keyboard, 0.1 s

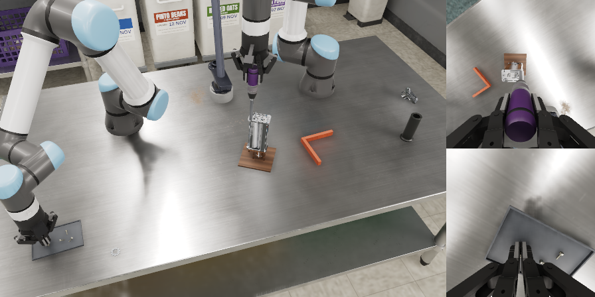R -542 1015 610, 0 100 0, 67 0 74, 2. L 86 678 960, 1 100 -1, -97 1 25, 32. Camera 1043, 0 72 70, 100 1 0

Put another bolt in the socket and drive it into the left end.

R> r3 x2 L> r2 x31
